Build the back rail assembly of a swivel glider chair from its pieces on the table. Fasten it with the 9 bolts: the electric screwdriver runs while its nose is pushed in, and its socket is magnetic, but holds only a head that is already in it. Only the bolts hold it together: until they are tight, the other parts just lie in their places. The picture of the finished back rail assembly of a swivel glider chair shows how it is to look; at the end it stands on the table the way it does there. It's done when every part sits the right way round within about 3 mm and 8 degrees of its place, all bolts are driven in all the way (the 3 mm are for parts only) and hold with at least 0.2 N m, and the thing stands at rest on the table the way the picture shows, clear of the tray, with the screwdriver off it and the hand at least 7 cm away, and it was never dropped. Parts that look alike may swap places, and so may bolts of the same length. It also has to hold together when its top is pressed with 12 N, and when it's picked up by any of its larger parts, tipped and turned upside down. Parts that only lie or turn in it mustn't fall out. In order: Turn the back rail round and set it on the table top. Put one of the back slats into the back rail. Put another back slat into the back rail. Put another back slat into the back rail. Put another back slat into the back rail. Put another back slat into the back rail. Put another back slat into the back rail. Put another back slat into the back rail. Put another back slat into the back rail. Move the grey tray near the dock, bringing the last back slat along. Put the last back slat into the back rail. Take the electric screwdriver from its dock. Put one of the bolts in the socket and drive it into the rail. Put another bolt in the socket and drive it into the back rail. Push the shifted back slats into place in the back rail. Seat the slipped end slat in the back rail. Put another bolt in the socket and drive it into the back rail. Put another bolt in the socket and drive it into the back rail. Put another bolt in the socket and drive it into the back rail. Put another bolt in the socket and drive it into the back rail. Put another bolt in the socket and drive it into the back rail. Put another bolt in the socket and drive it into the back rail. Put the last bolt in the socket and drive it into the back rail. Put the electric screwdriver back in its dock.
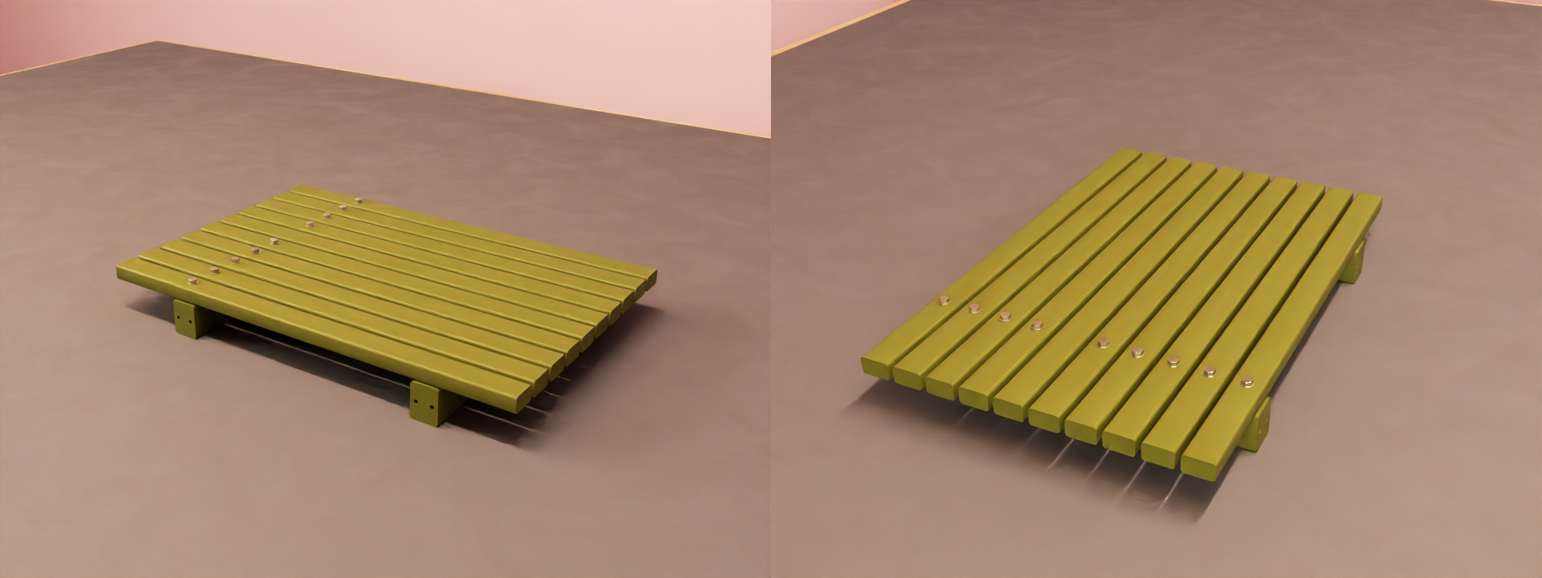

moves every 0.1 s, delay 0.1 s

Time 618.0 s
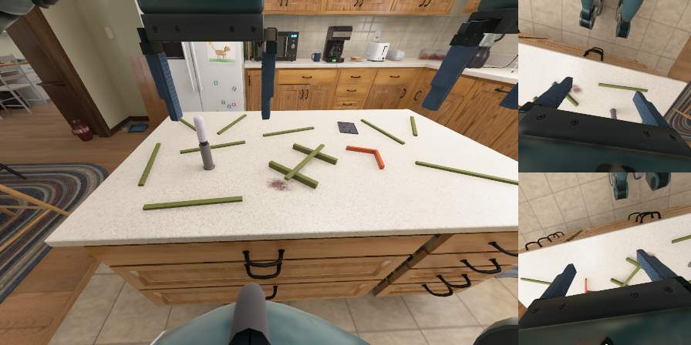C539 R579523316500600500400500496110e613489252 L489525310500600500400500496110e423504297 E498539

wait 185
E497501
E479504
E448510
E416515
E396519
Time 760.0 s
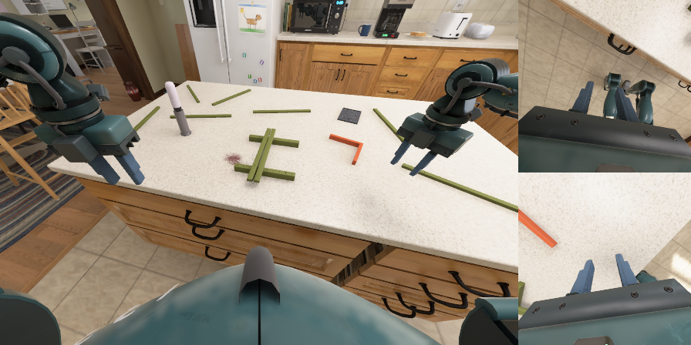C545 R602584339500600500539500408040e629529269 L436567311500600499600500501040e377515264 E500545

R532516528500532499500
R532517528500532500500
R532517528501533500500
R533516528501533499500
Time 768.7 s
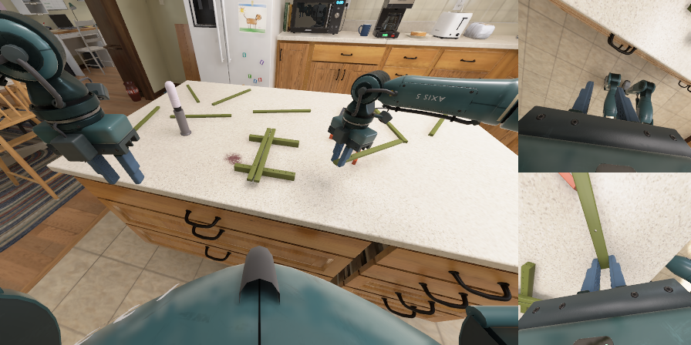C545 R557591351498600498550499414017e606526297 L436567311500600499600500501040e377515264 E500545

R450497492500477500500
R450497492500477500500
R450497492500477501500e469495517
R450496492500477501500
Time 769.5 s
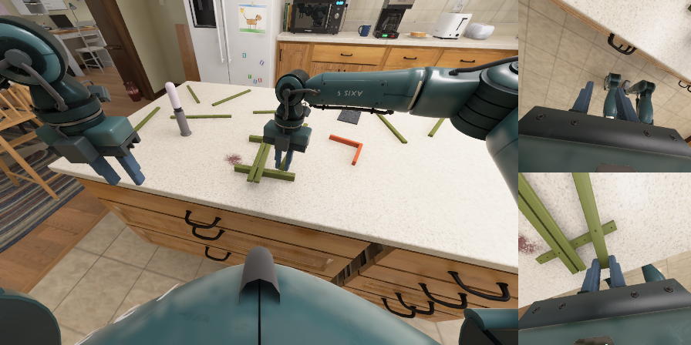C545 R514589343498600495594500466017e578526310 L436568311500600499600500501040e377515264 E500545

R483516498501493500500
R495514500501498500500
R499506500
hold
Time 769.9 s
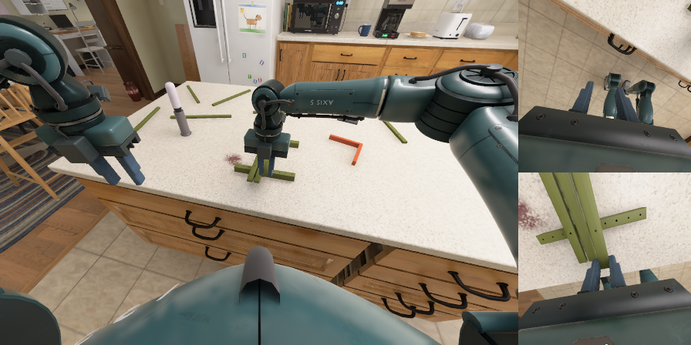C545 R507594342499600495597500477017e574528312 L436568311500600499600500501040e377515264 E500545

hold
hold
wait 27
R498504501
R495508501
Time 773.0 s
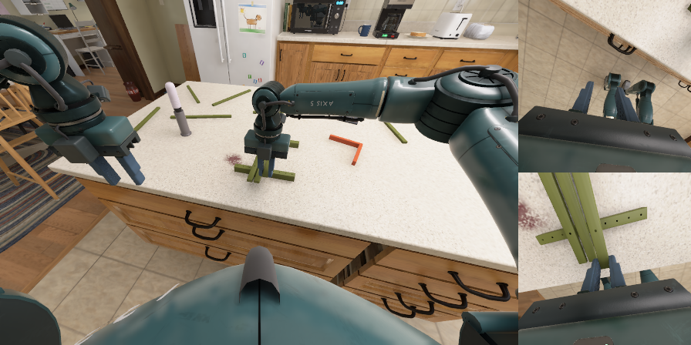C545 R506595342499600495597500476017e574529312 L436567311500600499600500501040e377515264 E500545

R495509501501499501500
R498507500
R501506499500500500500
R501505500
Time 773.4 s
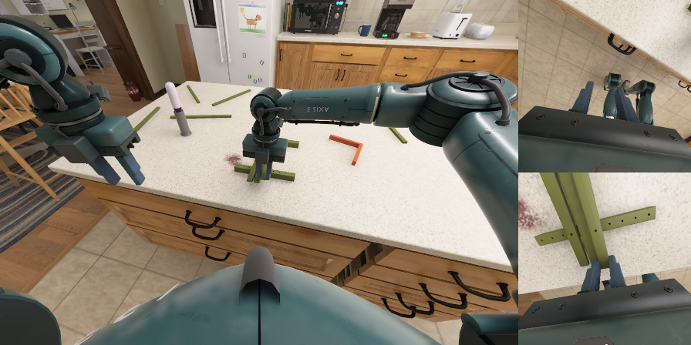C545 R505598342498600496597501477017e573530312 L435567311500600499600500501040e377515264 E500545

R500504500
R500504500
hold
hold
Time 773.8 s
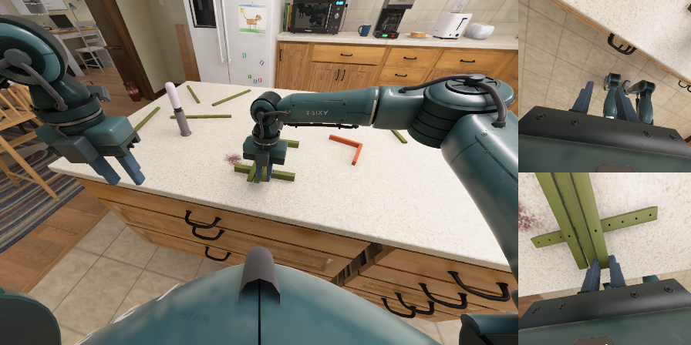C545 R505600343498600496597501477017e573531312 L436567311500600499600500501040e377515264 E500545

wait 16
R502500499499499500500
R504500499498498500500
R507500499498497500500
R507501499499497500500
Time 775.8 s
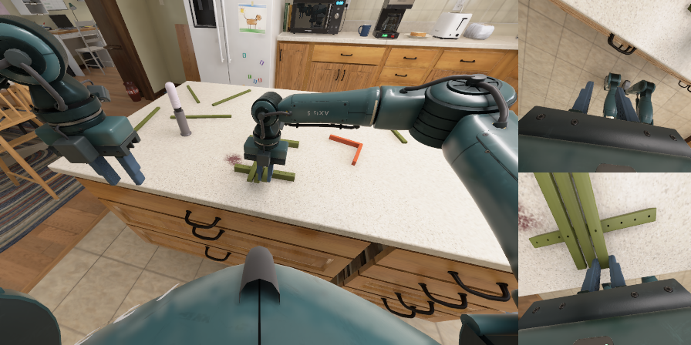C545 R506600342499600496598500479017e574531312 L436567311500600499600500501040e377515264 E500545

R506503499501497500500
R503506499502499500500
R500506499
R499505499501500499500
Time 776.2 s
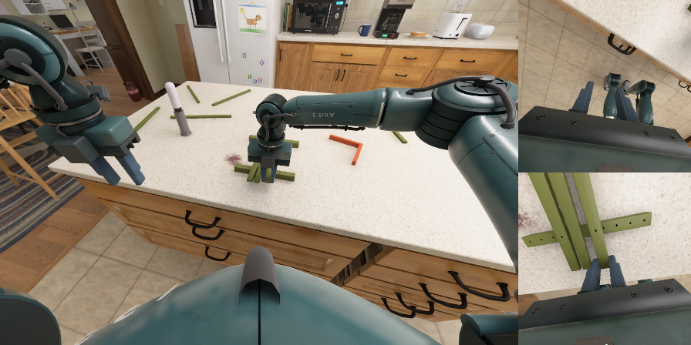C545 R508601342499600498598501482017e576532312 L436567311500600499600500501040e377515264 E500545

R499504499
R500502499500500500514
R500501499499500501505
hold
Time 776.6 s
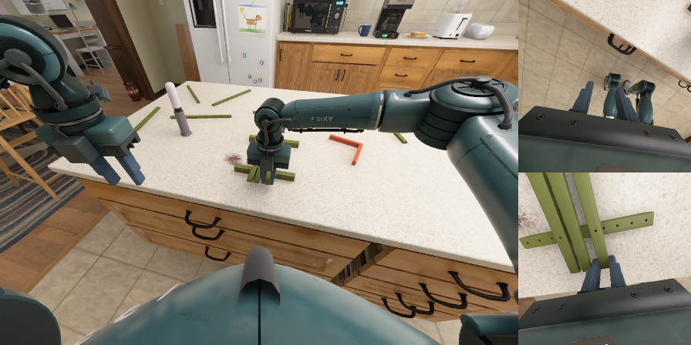C545 R508603342500600500598500482021e576532312 L436568311500600499600500501040e377515264 E500545

hold
hold
R500494500
R500487500
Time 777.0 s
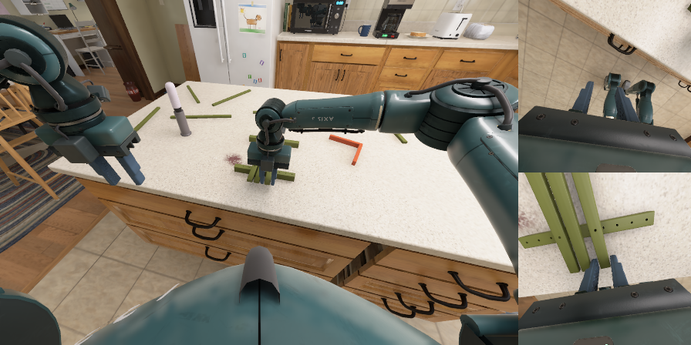C545 R508603342499600499598501482022e576532312 L436568311500600499600500501040e377515264 E500545

R506486498501502499500
R515491496501504499500
R521498494501504500500
R521502494
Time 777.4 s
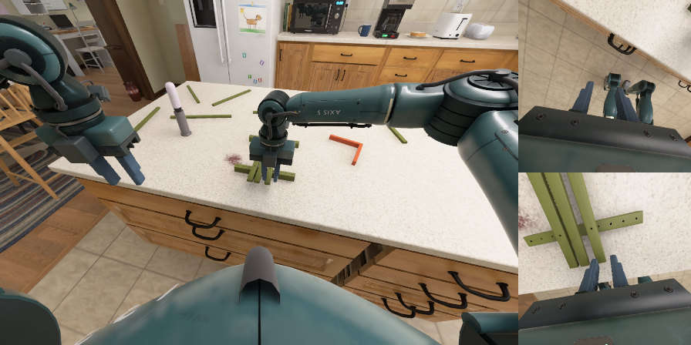C545 R511598341500600500598500479022e579529311 L436568311500600499600500501040e377515264 E500545

R514507497
R505512500
R497512501
R492507502
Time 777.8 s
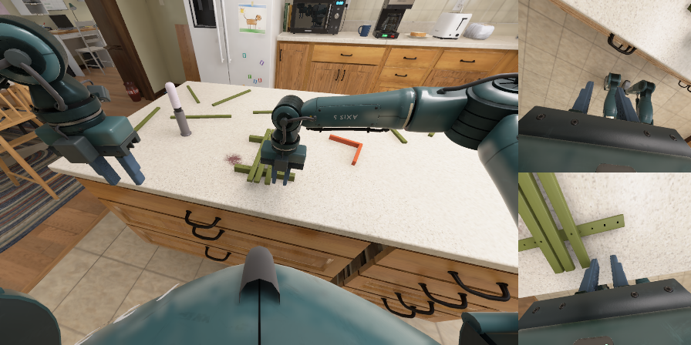C545 R517601339499600500597501477022e585530309 L436567311500600499600500501040e377515264 E500545

R491502502
R492500502
R494500502
R496500501
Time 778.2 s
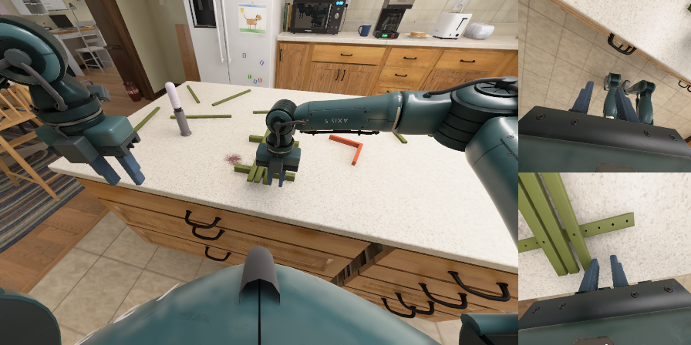C545 R514602340500600500597500477022e581531310 L436568311500600499600500501040e377515264 E500545

R497500501
hold
R501500500
R504499499
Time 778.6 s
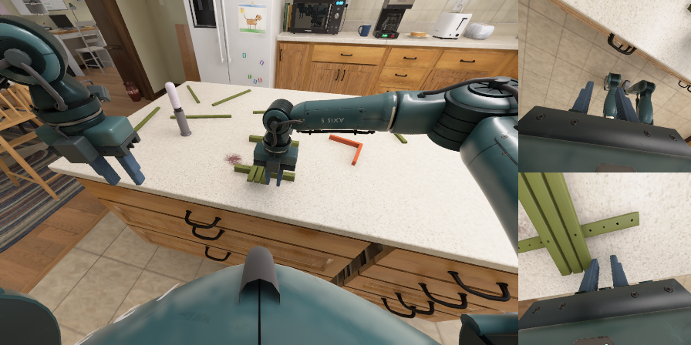C545 R513602341500600500597500477022e580532310 L436568311500600499600500501040e377515264 E500545

R506494498
R505488498
R502483499e502488498
R501480500
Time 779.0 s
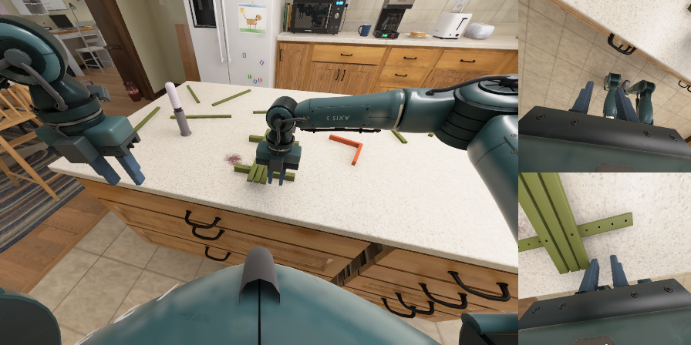C545 R514599340499600500597501477022e582529310 L436568311500600499600500501040e377515264 E500545

R500485500
R500494500
hold
hold
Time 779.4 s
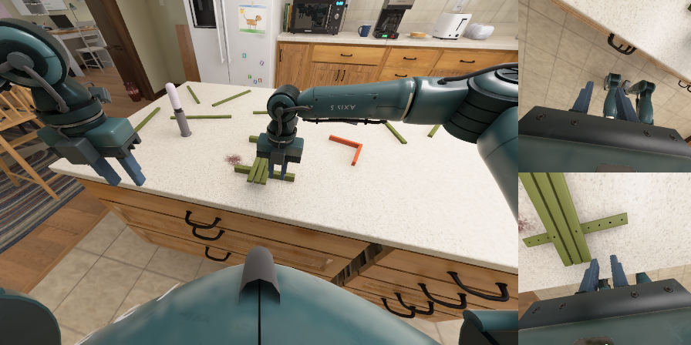C545 R515595340500600500597500477022e583527309 L436568311500600499600500501040e377515264 E500545

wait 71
R502499499500500500505
R511494494500499500500 L501498500
R521488488500497500500 L501497500501501500500
R531483482500496500500 L501497500
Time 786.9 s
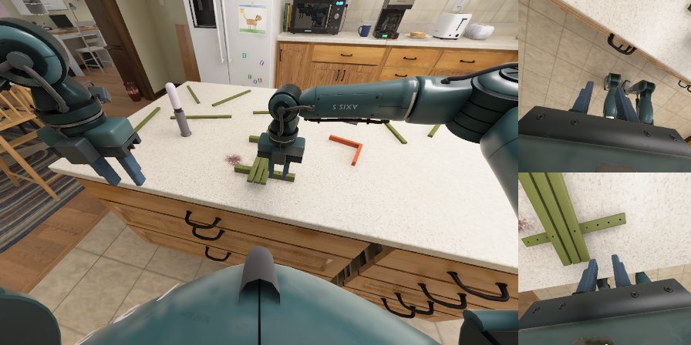C545 R516594339500600500597500478027e585527308 L436568311500600499600500501040e377515264 E500545

R538480478499496500505
R541479476499495500500
R542479476500495500504
R542478477500495499500
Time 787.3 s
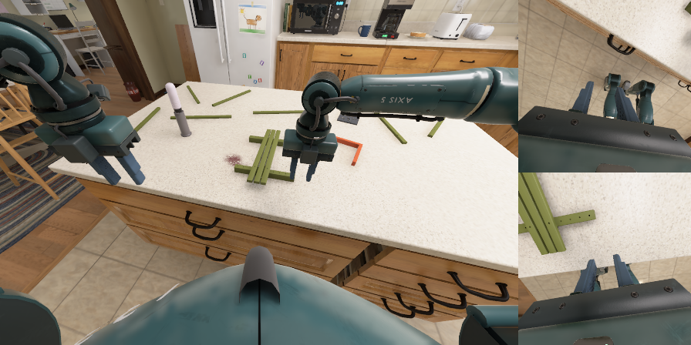C545 R531586330499600500599501484032e600523300 L436567311500600500600500500040e377515264 E500545

R542477478499494499503
R543477478499494499500
R543479477499495500500
R542480477500495500500e529502460
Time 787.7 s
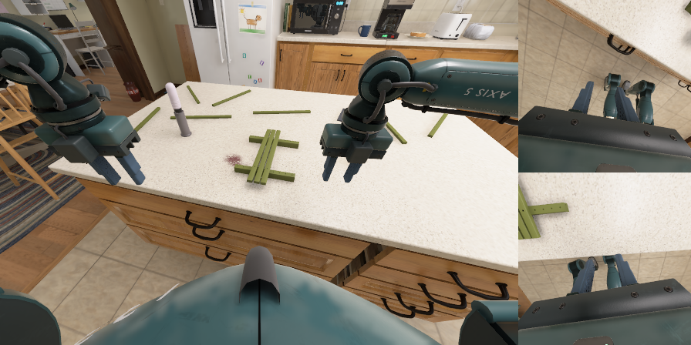C545 R552575319500600500600500493039e620523281 L436567311500600500600500500040e377515264 E500545

R539482479499495499500
R531485483499496499500
R521489488499497500504
R511494494
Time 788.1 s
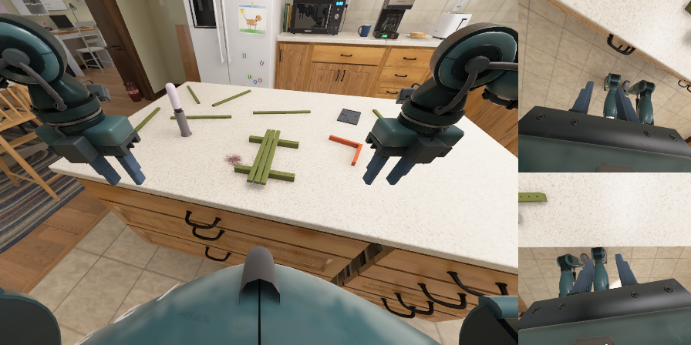C545 R565569312500600500600500498039e627524270 L436567311500600500600500500040e377515264 E500545

hold
R500500500500500499500
hold
hold
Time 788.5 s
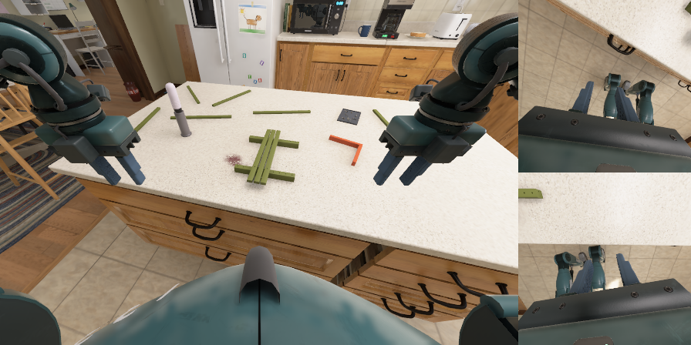C545 R568567310500600500600500500043e629525267 L436567311500600500600500500040e377515264 E500545

R500500500500500500503
hold
R500500500500500500494
hold
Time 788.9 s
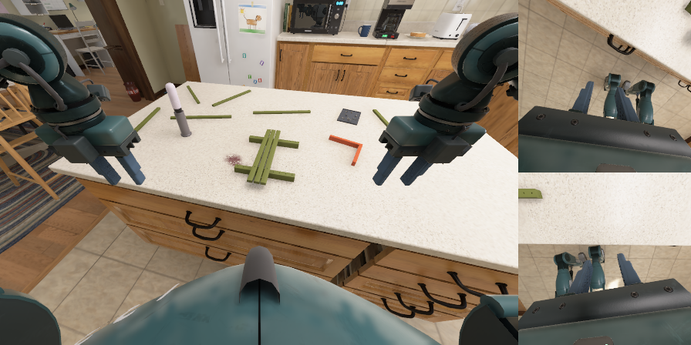C545 R568567310500600500600500500046e629525267 L436567311500600500600500500040e377515264 E500545

hold
hold
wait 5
B500502498
B501507495
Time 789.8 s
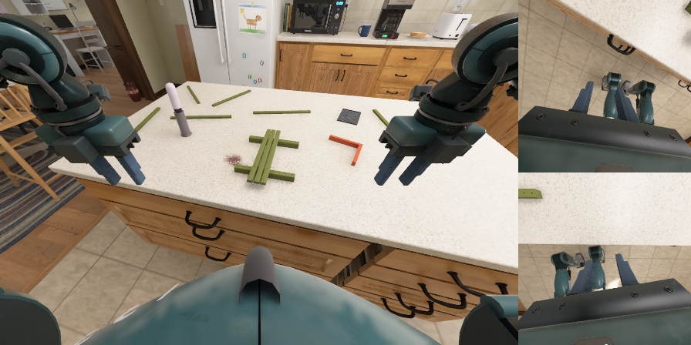C545 R568567310500600500600500500040e628525267 L436567311500600500600500500040e376515264 E500545

B502513491
B503518487
B503523484
B503528481
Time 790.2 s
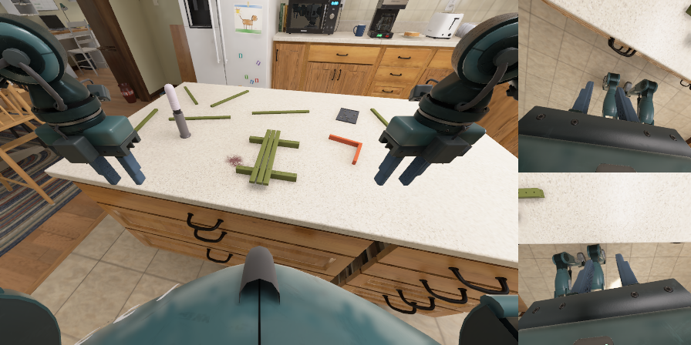C545 R568567310500600500600500500040e628525267 L436567311500600500600500500040e376515264 E500545

B504531478
B505534476
B506535475
B506536474
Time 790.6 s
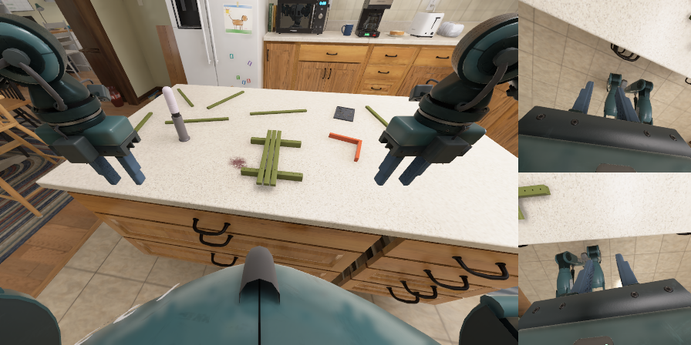C545 R568567310500600500600500500040e630525268 L436567311500600500600500500040e378515263 E500545

B505536474
B505536474
B505534476
B504531478
